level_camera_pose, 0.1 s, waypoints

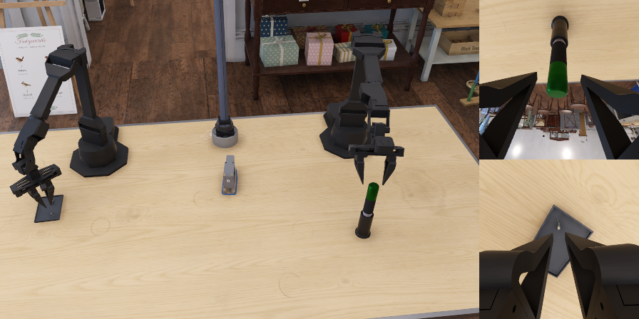R -623 1103 1093, 12 99 -12, -70 0 -71, 15. L 383 952 1030, -3 87 -49, 100 0 -6, 56. Camera 1152, 0 64 76, 100 0 0
R344776523512599488430500429015 L596738507497587451600500494056

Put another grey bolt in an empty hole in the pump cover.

R344778523512599488430500429014 L596738508497588452600499493056
